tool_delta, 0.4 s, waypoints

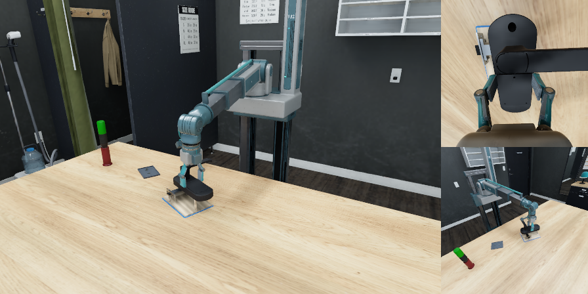R -117 528 1030, -3 100 5, 79 -1 61, 66. Base. Camera 1378, -1 35 93, 100 2 0

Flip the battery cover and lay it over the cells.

R500500500500500500515 B500500500
